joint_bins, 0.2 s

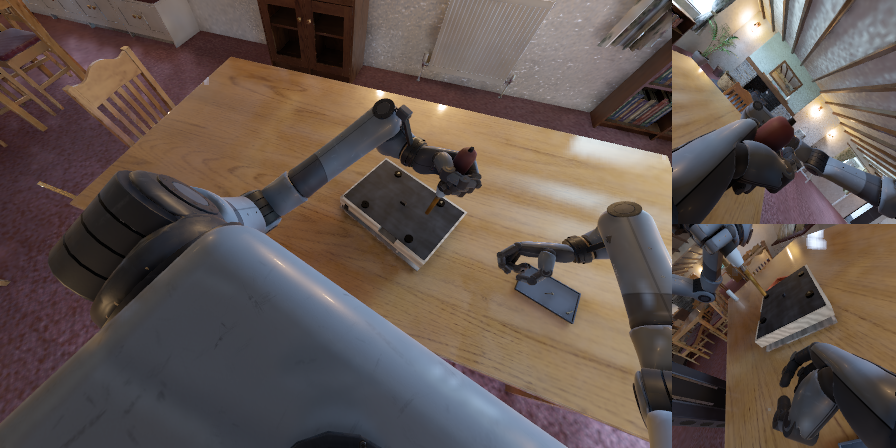R joints 42 38 -35 56 103 -109 -19, 472 -234 89, -91 11 -41, 29 87 -40, 3, tips 18 32 107, 25 60 109, 6 44 75, -13 41 66. L joints 21 24 -16 103 117 -76 25, 441 -23 300, -77 -64 2, -64 77 -1, 0, tips 38 -58 105, 24 -37 71, 6 -35 70, -12 -32 65. Torso joints 675. Base. Head 35 62. Camera 103 37 650, 38 27 -88, 57 -82 0

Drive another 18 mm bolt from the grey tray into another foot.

147 126 100 117 123 124 81 7 128 128 128 128 128 128 128 128 128 128 128 128 120 125 116 149 117 144 137 0 128 128 128 128 128 128 128 128 128 128 128 128 127 128 128 128 128 128
